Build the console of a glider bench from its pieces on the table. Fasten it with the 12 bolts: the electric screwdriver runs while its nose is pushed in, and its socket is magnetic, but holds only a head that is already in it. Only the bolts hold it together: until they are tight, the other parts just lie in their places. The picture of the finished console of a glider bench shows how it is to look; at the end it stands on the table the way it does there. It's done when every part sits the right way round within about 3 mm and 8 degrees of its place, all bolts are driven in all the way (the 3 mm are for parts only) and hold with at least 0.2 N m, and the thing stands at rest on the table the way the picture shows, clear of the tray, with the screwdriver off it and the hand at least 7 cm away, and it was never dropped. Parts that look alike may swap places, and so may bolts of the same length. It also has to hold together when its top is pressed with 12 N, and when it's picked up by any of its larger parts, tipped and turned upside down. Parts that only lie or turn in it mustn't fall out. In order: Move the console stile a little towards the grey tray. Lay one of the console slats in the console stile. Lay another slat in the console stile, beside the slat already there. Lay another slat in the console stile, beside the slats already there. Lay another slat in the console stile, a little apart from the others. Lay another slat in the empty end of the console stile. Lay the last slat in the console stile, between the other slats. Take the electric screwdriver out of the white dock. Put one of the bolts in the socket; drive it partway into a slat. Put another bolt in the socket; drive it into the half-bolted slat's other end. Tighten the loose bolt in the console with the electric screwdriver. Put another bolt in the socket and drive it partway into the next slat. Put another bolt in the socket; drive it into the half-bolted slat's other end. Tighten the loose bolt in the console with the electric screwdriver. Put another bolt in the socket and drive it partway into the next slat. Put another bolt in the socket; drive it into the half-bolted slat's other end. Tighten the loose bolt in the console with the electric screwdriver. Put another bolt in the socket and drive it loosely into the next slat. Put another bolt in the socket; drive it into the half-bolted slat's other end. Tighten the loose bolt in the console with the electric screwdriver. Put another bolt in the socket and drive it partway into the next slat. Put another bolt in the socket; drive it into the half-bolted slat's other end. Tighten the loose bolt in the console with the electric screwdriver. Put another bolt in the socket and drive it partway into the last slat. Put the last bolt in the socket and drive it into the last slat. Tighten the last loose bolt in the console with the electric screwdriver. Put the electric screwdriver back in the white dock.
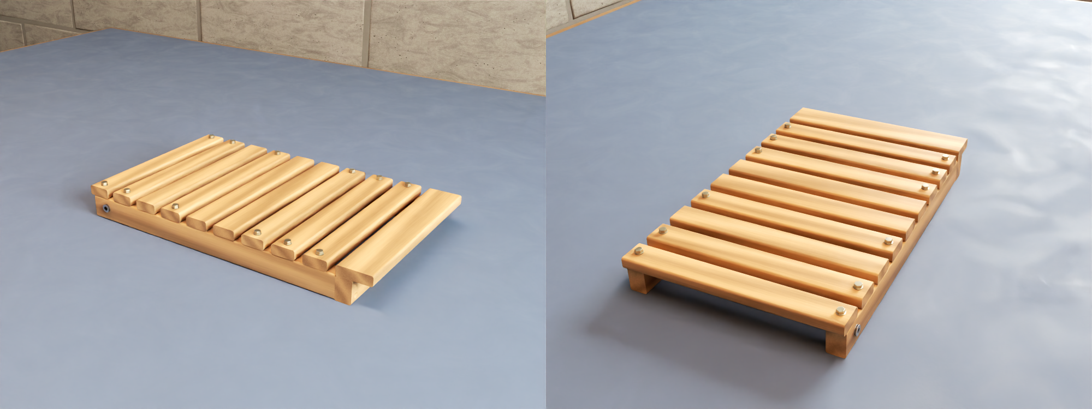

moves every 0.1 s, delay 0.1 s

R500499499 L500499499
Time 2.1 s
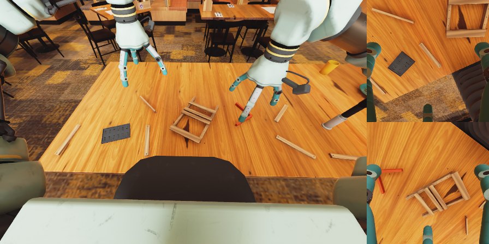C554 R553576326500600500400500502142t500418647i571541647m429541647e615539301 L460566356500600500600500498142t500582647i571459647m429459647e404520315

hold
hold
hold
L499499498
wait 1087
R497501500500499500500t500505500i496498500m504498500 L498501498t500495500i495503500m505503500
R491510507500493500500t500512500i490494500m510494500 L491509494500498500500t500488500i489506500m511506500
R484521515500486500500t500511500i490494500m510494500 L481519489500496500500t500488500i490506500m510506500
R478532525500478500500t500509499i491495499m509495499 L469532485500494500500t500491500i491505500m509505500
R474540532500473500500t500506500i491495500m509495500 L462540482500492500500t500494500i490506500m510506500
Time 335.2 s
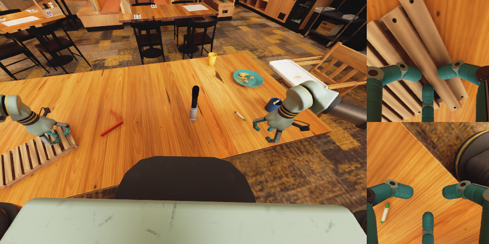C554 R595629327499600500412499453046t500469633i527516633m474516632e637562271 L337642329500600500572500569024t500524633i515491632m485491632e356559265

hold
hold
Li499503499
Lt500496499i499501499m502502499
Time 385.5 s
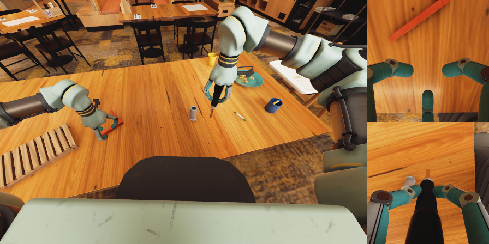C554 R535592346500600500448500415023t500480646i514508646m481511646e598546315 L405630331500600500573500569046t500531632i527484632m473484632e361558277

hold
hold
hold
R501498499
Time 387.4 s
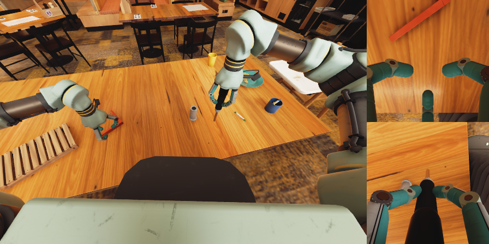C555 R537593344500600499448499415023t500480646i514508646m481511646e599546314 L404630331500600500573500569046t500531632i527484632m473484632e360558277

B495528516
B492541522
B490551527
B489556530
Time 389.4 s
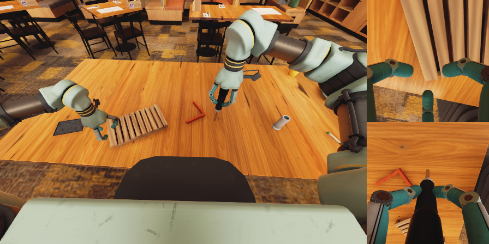C554 R538592344501600499448500415023t500481646i514508646m481511646e604546314 L406631331501600500573499569046t500531632i527484632m473484632e365558278

B500530516
B499518509
B500509505
B502511506
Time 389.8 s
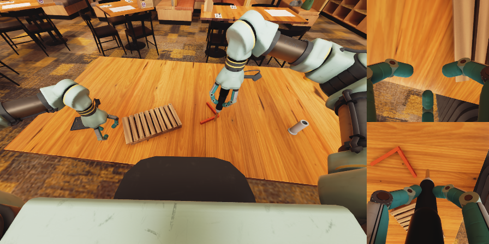C554 R538592344501600499448500415023t500481646i514508646m481511646e602546314 L406631331501600500573499569046t500531632i527484632m473484632e363558277

B504522513
B505536520
B506547526
B507555529
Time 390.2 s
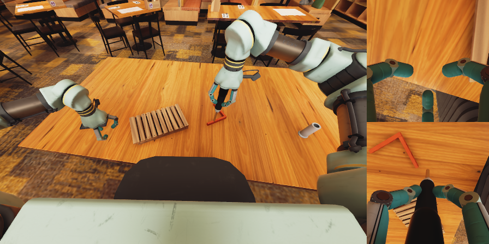C554 R536593344500600499448499415022t500481646i514508646m481511646e596546315 L403630331500600500573500569046t500531632i527484632m473484632e358559277

B508558531
B508556531
B507552529
B506544524
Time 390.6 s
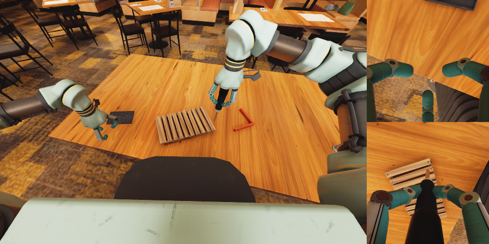C555 R538592344501600499448500415022t500481646i514508646m481511646e601546314 L405631330501600500573500569046t500531632i527484632m473484632e362558276

B505534519
B503522512
hold
hold
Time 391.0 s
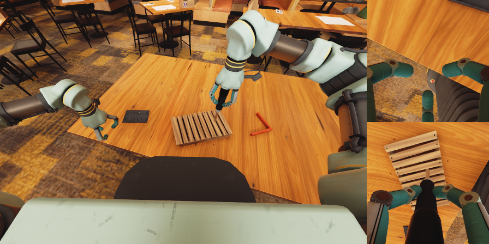C555 R539592344501600499448500415022t500481646i514508646m481511646e602546314 L406631330501600500573499569046t500531632i527484632m473484632e363558277

hold
hold
hold
hold
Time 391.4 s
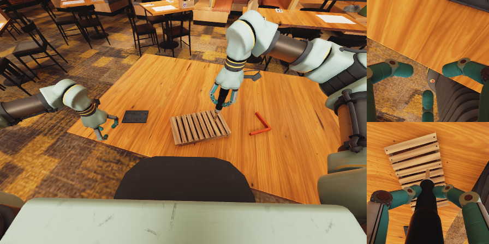C554 R537593344500600499448499415022t500481646i514508646m481511646e599546315 L405630331500600500573500569046t500531632i527484632m473484632e360558277

hold
hold
hold
hold
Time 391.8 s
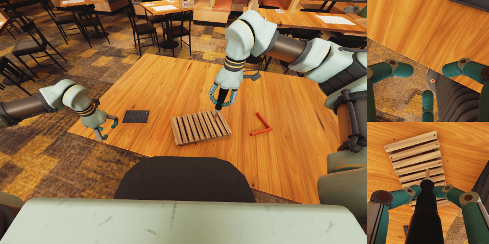C554 R537592344500600499448500415022t500481646i514508646m481511646e599546315 L405631331500600500573500569046t500531632i527484632m473484632e361558277

hold
hold
hold
hold
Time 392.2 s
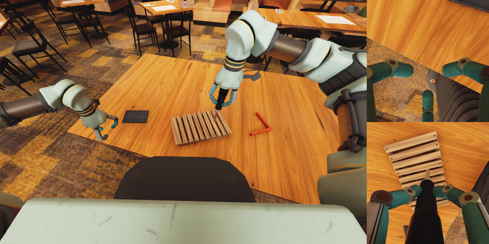C554 R537592344501600499448500415022t500481646i514508646m481511646e599546315 L405631331501600500573500569046t500531632i527484632m473484632e361558277

hold
hold
hold
hold
hold
hold
hold
hold
hold
hold
hold
hold
hold
hold
hold
hold
hold
hold
hold
hold
Rm525484483
hold
hold
hold
hold
hold
hold
hold
hold
hold
hold
hold
hold
hold
hold
hold
Rm526484483
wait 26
Ri476486484
hold
hold
hold
hold
hold
hold
hold
hold
hold
hold
hold
hold
hold
hold
hold
hold
hold
hold
hold
hold
hold
hold
hold
hold
hold
Ri476486483
hold
hold
hold
hold
hold
hold
hold
Li499501500m501501500
L508501507500495500500t500491500i492505500m509505500
L517505519500487500500t500490500i490506500m510506500
L527509533500479500500t500489500i490506500m510506500
